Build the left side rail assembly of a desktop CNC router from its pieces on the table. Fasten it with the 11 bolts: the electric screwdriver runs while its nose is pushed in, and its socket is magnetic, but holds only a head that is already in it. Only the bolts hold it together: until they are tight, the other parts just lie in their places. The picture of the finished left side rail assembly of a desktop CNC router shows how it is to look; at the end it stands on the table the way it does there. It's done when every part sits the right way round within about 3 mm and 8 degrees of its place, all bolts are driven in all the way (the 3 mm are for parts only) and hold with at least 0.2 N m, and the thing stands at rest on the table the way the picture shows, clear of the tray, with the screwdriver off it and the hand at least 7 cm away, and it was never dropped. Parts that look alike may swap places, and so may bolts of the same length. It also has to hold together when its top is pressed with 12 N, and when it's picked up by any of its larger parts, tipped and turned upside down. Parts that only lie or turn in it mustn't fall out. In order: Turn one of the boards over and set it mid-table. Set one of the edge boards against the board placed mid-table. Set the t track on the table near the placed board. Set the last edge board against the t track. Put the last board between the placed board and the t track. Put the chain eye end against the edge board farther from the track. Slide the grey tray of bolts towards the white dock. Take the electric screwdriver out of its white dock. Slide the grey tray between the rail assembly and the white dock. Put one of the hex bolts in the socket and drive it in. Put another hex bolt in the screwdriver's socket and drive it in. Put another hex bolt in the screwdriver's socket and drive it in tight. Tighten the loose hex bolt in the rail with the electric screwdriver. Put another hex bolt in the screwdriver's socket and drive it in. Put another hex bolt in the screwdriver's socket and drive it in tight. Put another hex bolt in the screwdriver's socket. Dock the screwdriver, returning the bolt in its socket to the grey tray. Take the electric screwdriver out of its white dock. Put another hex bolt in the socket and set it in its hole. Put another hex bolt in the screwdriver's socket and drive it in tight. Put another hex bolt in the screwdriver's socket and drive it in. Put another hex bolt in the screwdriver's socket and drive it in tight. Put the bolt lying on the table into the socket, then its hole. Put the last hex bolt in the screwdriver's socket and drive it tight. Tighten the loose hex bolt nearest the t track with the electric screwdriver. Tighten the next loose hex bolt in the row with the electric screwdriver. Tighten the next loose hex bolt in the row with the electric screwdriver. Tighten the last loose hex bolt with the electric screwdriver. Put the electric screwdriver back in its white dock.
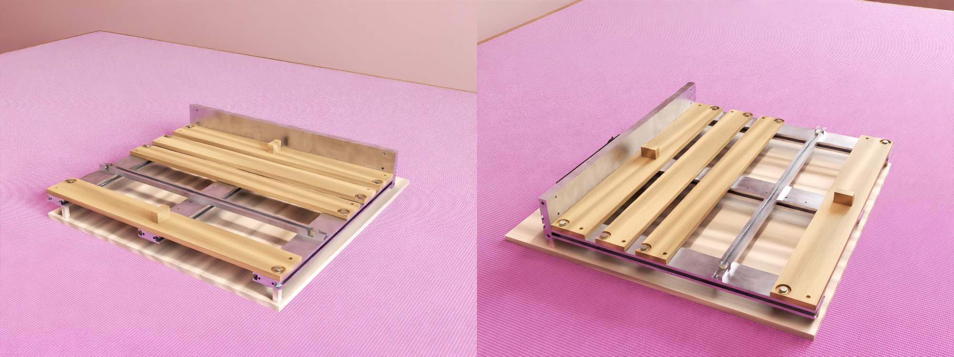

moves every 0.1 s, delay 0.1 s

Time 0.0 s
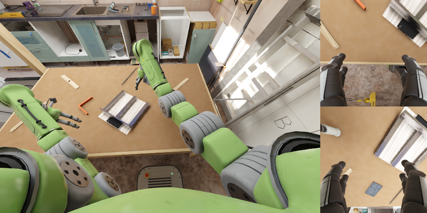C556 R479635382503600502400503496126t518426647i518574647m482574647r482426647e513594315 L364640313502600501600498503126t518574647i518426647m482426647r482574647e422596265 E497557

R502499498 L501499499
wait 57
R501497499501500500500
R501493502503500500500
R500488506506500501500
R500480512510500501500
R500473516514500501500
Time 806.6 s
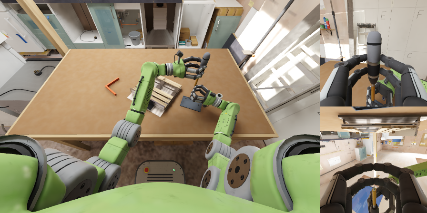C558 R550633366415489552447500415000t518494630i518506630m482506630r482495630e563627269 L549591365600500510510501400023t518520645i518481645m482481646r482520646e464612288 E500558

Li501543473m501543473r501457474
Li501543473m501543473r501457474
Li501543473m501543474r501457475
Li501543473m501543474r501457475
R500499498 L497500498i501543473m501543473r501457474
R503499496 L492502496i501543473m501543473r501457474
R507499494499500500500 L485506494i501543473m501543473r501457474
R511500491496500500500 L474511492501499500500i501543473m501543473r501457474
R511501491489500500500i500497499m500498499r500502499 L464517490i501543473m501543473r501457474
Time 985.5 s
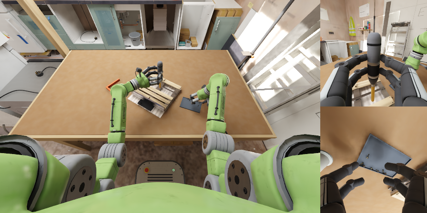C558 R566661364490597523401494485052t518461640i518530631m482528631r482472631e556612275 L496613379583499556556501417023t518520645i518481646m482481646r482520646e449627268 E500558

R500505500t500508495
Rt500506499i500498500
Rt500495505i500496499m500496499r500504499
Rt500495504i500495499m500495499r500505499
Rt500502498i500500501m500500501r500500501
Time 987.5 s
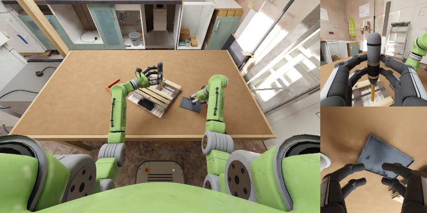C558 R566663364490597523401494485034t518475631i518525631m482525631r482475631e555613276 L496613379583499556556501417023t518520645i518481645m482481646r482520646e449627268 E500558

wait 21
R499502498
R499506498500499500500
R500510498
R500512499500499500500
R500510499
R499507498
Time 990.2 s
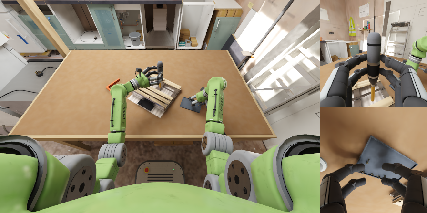C558 R566667364490597523402494483034t518475631i518525631m482525631r482475631e555614275 L496613379583499556556501417023t518520645i518481645m482481646r482520646e449627268 E500558

R499504499
hold
Lr500457474
hold
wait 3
Rt500500501
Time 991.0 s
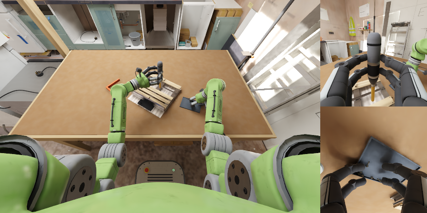C558 R566669364490597523402494483034t518475630i518525631m482525631r482475631e555615275 L496613379583499556556501417023t518520645i518481645m482481646r482520646e449627269 E500558

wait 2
R498500498
R497500498
R495500498
R494500498
R494499498t500499500
R495498498
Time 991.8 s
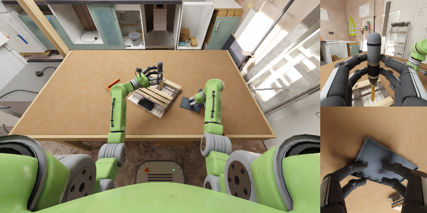C558 R564669363490597522402494483034t518475631i518525631m482525631r482475631e555615274 L496613379583499556556501417023t518520645i518481645m482481646r482520646e449627268 E500558

R495497499
R497495499
R500490499t500501500
R502486499
R502485500
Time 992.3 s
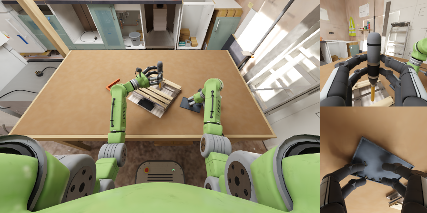C558 R562667363490597523402494483035t518474631i518525631m482525631r482475631e554615274 L496613379583499556556501417023t518520645i518481645m482481646r482520646e449627268 E500558

R502487500
hold
R500497499
hold
hold
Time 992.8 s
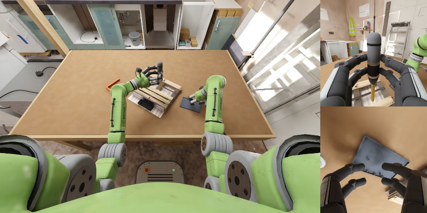C558 R563663363490597523402494483034t518475631i518525631m482525631r482475631e554613274 L496613379583499556556501417023t518520645i518481645m482481646r482520646e449627268 E500558

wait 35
R500499498499499499500
R501500497497499498500
R503499495492497496500t500501499i500498499m500498499r500502499
R505499492487495493500t500503498i500495498m500495498r500505498
R506500491482494491500
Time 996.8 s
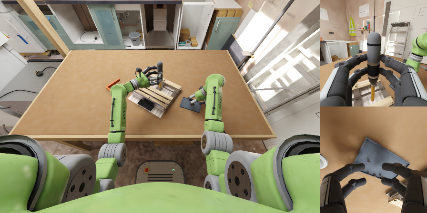C558 R564663362493598517402496481033t518475631i518525631m482525631r482475630e555611277 L496613379583499556556501417023t518520645i518481645m482481646r482520646e449627269 E500558

R507502489479493491500i500496499
R508501489479492491500t500500501i500502501m500502501r500498501
R507501488480493491500r500497502
R505500490484495493500t500499501
R503500493489496496500m500501501r500499501
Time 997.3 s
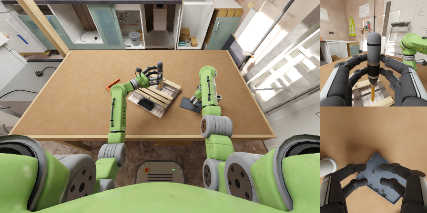C558 R568664355509598480405502469028t518478630i518522630m482522630r482478630e554602291 L496613379583499556556501417023t518520645i518481645m482481646r482520646e449627268 E500558

R501500495494498498500
hold
R500499498
hold
hold
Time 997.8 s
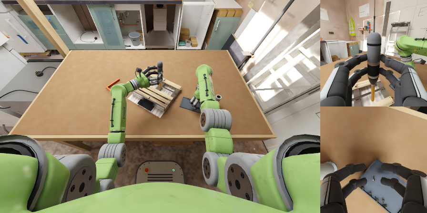C558 R569664353513595470406502465030t518477630i518523630m482523631r482477631e553599296 L496613379583499556556501417023t518520645i518481645m482481646r482520646e449627268 E500558

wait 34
Rt500502500i500499500m500499500r500501500
Rt500505500i500494500m500493500r500507500
R500500499t500505500i500489500m500490500r500510500
Ri500494500m500495500r500505500
Rt500502500i500495500m500495500r500505500
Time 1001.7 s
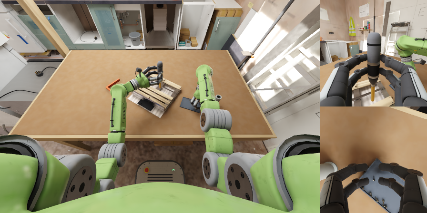C558 R569665353513595470406502465019t518482630i518516630m482516631r482484631e554600296 L496613379583499556556501417023t518520645i518481645m482481646r482520646e449627268 E500558

Rt500502500i500497500m500497500r500503500
Rt500503500
R499500499t500504500
R499502499t500501500i500498500m500498499r500502499
R499503500t500502499i500496498m500495498r500505498
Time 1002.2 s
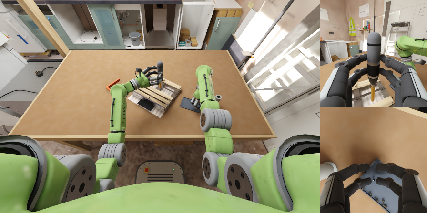C558 R569665353513595470406502465011t518486630i518513630m482513631r482487631e553600296 L496613379583499556556501417023t518520645i518481645m482481646r482520646e449627268 E500558

R500503500i500496498
R500502499t500502501i500501501m500501501r500499501
R500502499t500501501r500497501
R500502499
R500502498500500499500
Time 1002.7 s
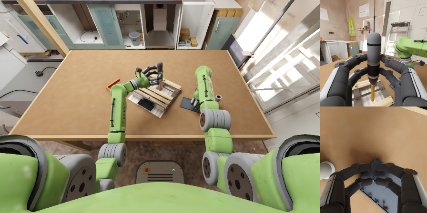C558 R569667354513595470406502465008t518488631i518511631m482511630r482489630e553601296 L496613379583499556556501417023t518520645i518481645m482481646r482520646e449627268 E500558

R500504498i500501500m500501500
R500507498
R500507499
R500505499
R500502499
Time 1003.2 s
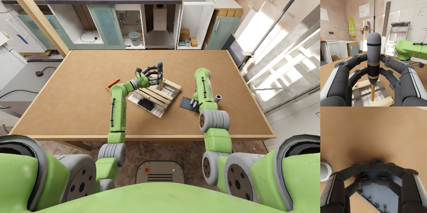C558 R569670353514594470406503465009t518488631i518512631m482512630r482488630e553602296 L496613379583499556556501417023t518520645i518481645m482481646r482520646e449627268 E500558

hold
Rr500499501 L500499499
Rm500501501
hold
hold
R500501499500500500500m500501502
Rr500498502
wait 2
Rm500502502
Rt500503500i500497500m500498501r500502501
Rt500505500i500495500m500496501r500504501
R500501498t500505500i500495500m500495500r500505500
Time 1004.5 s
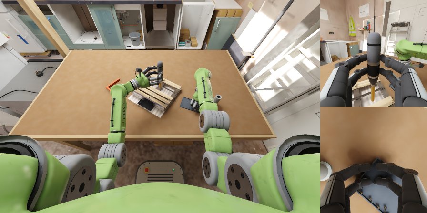C558 R569670354514595471406503465008t518488631i518512631m482512630r482488630e554603296 L496613379583498556556501417023t518520645i518481645m482481646r482520646e449627269 E500558

Rt500504500i500495500m500495500r500505500
R500500498t500504500i500495500m500495500r500505500
Rt500501499i500497498m500498499r500502499
R500501498t500503497i500493495m500493496r500507496
Rt500506495i500489492m500489493r500511493
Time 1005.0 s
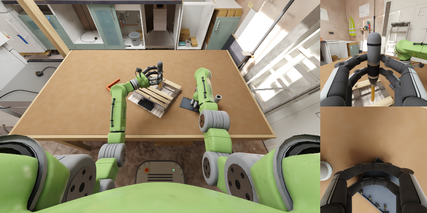C558 R569670354514595471406503465000t518494631i518507632m482507631r482493631e553603296 L496613379583498556556501417023t518520645i518481645m482481646r482520646e449627268 E500558

Rt500507495i500489493m500488493r500512493
Lt500471486
Rt500506496
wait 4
Re500489503
Le500502502
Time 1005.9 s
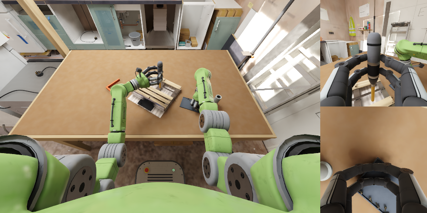C558 R569670354514595471406503465000t518494630i518505629m482507630r482493630e553603296 L496613379583498556556501417023t518520645i518481645m482481646r482520646e449627268 E500558

Re500496502
R499499498
R500497499
R500493499e500501502
R500489499
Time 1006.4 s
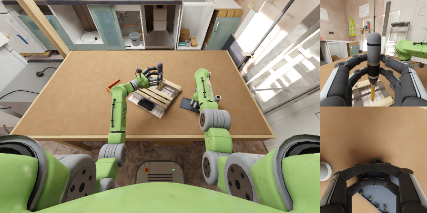C558 R569671353514595470406503465000t518494630i518505629m482507631r482493631e553601296 L496614379583499556556501417023t518520645i518481645m482481646r482520646e449627268 E500558

R499488499e500500501
R499488499
R500493499
R500497499
hold
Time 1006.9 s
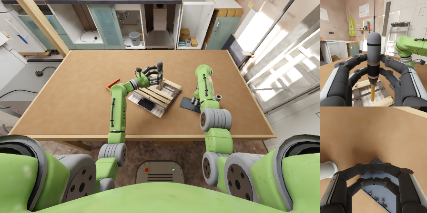C558 R569665354514595471406503465000t518494630i518505629m482507631r482493631e553599296 L496612379583498556556501417023t518520645i518481645m482481646r482520646e449627268 E500558

hold
hold
hold
hold
hold
hold
hold
hold
hold
hold
hold
hold
hold
hold
R500499499
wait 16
R496499501
R491500504
R486500507e495502509
R482500509 Le500499501
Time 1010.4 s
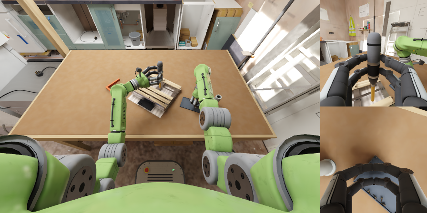C558 R567665355514594470406503465000t518494630i518505629m482507631r482493631e553598297 L496612379583499556556501417023t518520645i518481645m482481646r482520646e449627268 E500558

R482501508e493503510
R487503506 Le500497501
R493508501
R498507500
R500509498
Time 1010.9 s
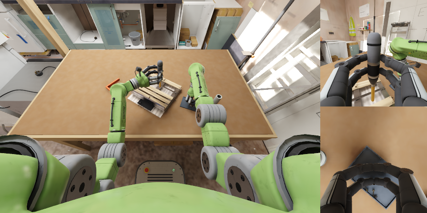C558 R560666359514594470406503465000t518494630i518505629m482507631r482493631e550599301 L496611379583498556556501417023t518520645i518481645m482481646r482520646e449626268 E500558

R501506499
Rt500504497i500493495m500491494r500509494
R500501499t500499499i500500498m500498497r500502497
Rt500494501i500506501m500504500r500496500
Rt500494501i500507501m500506500r500494500
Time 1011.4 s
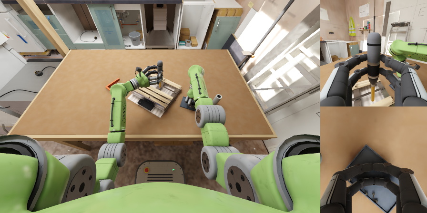C558 R560669359514595470406503465000t518493629i518506629m482507630r482493630e550601301 L496611379583499556556501417023t518520645i518481645m482481646r482520646e449626268 E500558

R500499499m500506501r500494501
Ri500503501m500505501r500495501
hold
Rm500503501r500497501
Rm500502501r500498501
hold
R500497499m500501501r500499501
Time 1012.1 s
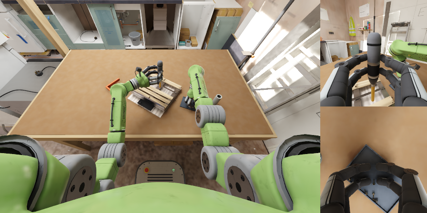C558 R560669359514595471406503465009t518487630i518512631m482514630r482486630e550601301 L496611379583498556556501417023t518520645i518481645m482481646r482520646e449626268 E500558

R500494499t500498500i500503500m500503501r500497501
R500489499t500492500i500508500m500507500r500493500
R500486498t500490501i500510500m500509500r500491500
R500487498t500492500i500508500
R500490499m500503500
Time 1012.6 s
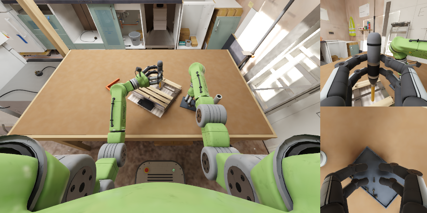C558 R560664358514595471406503465025t518479631i518520631m482521631r482479631e550598300 L496611379583498556556501417023t518520645i518481645m482481646r482520646e449626268 E500558

hold
hold
R500499499r500500499
hold
hold
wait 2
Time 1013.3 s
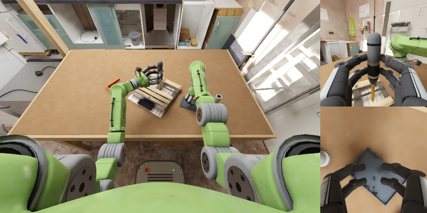C558 R560663359514595470406503465030t518477630i518523631m482523631r482477630e550597301 L496611379583499556556501417023t518520645i518481645m482481646r482520646e449626268 E500558

hold
hold
hold
hold
hold
hold
hold
hold
hold
hold
hold
hold
hold
hold
hold
Lm500543472
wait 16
R500499499501500501500
R500500499504499502500
R500501498508498503500
R501502498511497505500
R501502498514497506500
R500502498515497506500
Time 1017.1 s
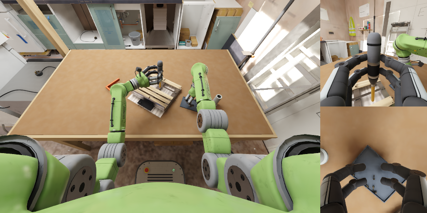C558 R560663359510598481407502463030t518477630i518523631m482523631r482477630e551601294 L496612379583498556556501417023t518520645i518481645m482481646r482520646e449626268 E500558

R500501498512497505500
R500501499508498503500
R500500499505499502500
hold
hold
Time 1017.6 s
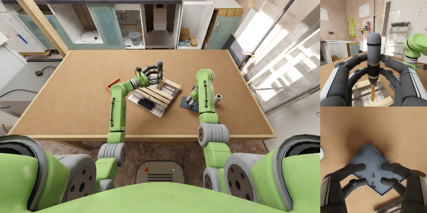C558 R560664360503600501409503459030t518477630i518523631m482523631r482477630e552609283 L496611379583498556556501417023t518520645i518481645m482481646r482520646e449626269 E500558

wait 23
Lm500543473
hold
hold
Lt500471485
hold
hold
hold
hold
hold
hold
hold
hold
hold
Rt500501500i500499500m500498499r500501500
Rt500507500i500495500m500494499r500506500
R500500499t500511500m500495500r500511500
Rt500509500i500495500m500495500r500505500
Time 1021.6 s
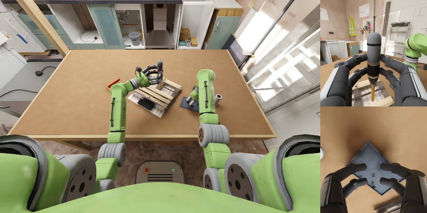C558 R560664359503600501409503459024t518481630i518520631m482520630r482480630e552609283 L496612379583499556556501417023t518520645i518481645m482481646r482520646e449626268 E500558

Rt500501500i500495500m500495500r500505500
R500500500500501500500t500500501i500495500m500495500r500503500
R499502500t500501500i500496500e500504503
R499502499500501500500t500500499i500497499m500497499r500503499
R499502498t500504497i500493496m500493496r500508496
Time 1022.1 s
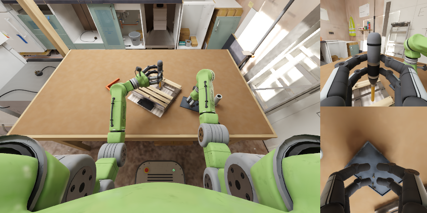C558 R560664360503600500408503460011t518487631i518514631m482513631r482487630e552609284 L496611379583499556556501417023t518520645i518481645m482481646r482520646e449625269 E500558

R500502499500501500500t500507496i500489494m500489494r500512494
R500503499i500489494m500490494
R501501499500501500500t500498502i500504503m500505503r500494503
R501501499
R500502499500501500500i500507504
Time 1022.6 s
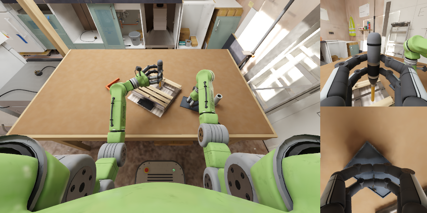C558 R560665360503600500408502462001t518490629i518507628m482509628r482492628e552609284 L496610379583499556556501417023t518520645i518481645m482481646r482520646e449626269 E500558

R499503500
R499505500r500499501
R500506500
R500506499
R500505499
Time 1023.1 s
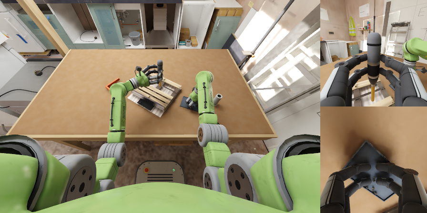C558 R560668360503600500407502462008t518488630i518512630m482513630r482487631e552610284 L496610379583499556556501417023t518520645i518481645m482481646r482520646e449626269 E500558

hold
hold
hold
hold
hold
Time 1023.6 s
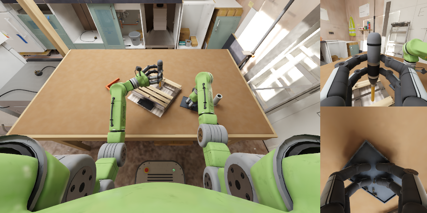C558 R560669360503600500407502462008t518488630i518512630m482513630r482488630e552611284 L496610379583499556556501417023t518520645i518481645m482481646r482520646e449626269 E500558

hold
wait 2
R500500499
hold
hold
R500501499
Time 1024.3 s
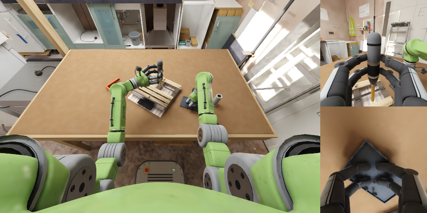C558 R560669360503600500407502462008t518488630i518512630m482513630r482488630e552611284 L496610379583498556556501417023t518520645i518481645m482481646r482520646e449626269 E500558

hold
R500501499500501500500t500505500i500496500m500496500r500504500
Ri500495500
Rt500505500i500495500m500496500r500504500
Rt500504500i500495500m500496501r500504501
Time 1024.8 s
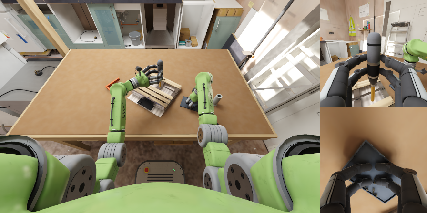C558 R560670360503600500407503463002t518491630i518510631m482510630r482490630e552611284 L496610379583498556556501417023t518520645i518481645m482481646r482520646e449626269 E500558

Ri500496500m500496501r500504501
Rt500503500m500496501r500504501
Rt500501499i500497498m500499499r500501499
Rt500501498m500498498r500502498
hold
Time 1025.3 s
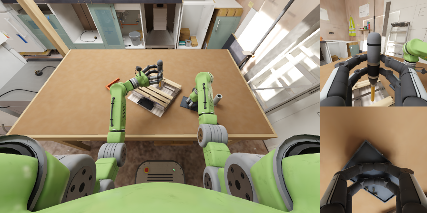C558 R560669360502600501407503463000t518494631i518507631m482507631r482493631e552611284 L496610379583498556556501417023t518520645i518481645m482481646r482520646e449626269 E500558

R500498498
R500500498
hold
hold
hold
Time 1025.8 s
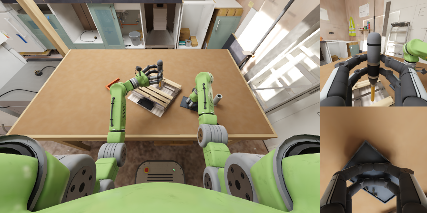C558 R560670360503600500407502463000t518493630i518506630m482507630r482493630e552611284 L496610379583498556556501417023t518520645i518481645m482481646r482520646e449626269 E500558

hold
Re500493501
Le500500501
hold
R500499499
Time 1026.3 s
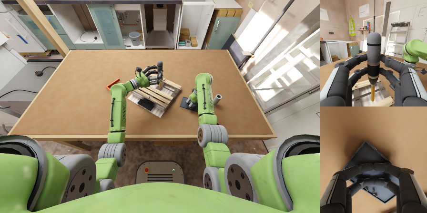C558 R560670360503600500407502463000t518493630i518506630m482507630r482493630e552610284 L496611379583499556556501417023t518520645i518481645m482481646r482520646e449626269 E500558

R500498499
hold
hold
R500498499
hold
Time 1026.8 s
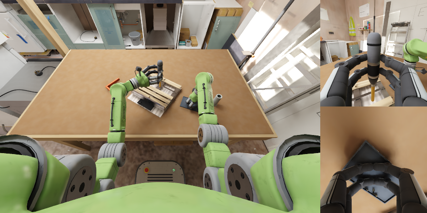C558 R560670360503600500407502463000t518493630i518506630m482507630r482493630e552610283 L496611379583499556556501417023t518520645i518481645m482481646r482520646e449626269 E500558

hold
hold
Ri500497498
R500496499t500504498i500494496m500494497r500506497
R500493499t500506496i500490493m500490494r500510494
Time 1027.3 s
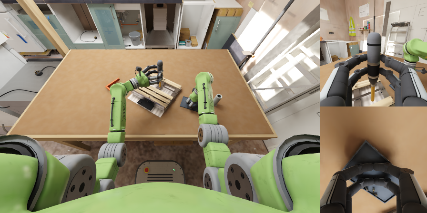C558 R560669360503600500407502463000t518493630i518506630m482507630r482493630e552610284 L496611379583499556556501417023t518520645i518481645m482481646r482520646e449626269 E500558

R500490499t500507495i500489493m500489493r500511493
R499489499
R499491499
hold
hold
